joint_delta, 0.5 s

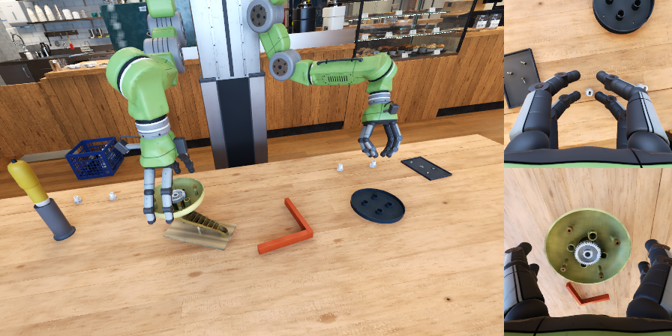R joints -1 -11 69 39 140 120 -30, 519 -190 114, 0 0 -100, -99 17 0, 126, tips 18 -88 138, 18 88 138, -18 88 138, -18 -88 138. L joints 51 -30 43 82 54 -98 58, 383 407 57, 46 -8 -89, -17 -98 0, 23, tips 18 20 147, 18 -19 147, -18 -19 147, -18 19 146. Torso joints 764. Base. Camera 971 -53 437, -84 8 -53, 14 99 -7

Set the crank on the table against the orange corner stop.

R501502491501505490505500t500506504i500495504m500495504r500505504 L500500500500500500500501t500499500i500499500m500500500r500501500 B500500500
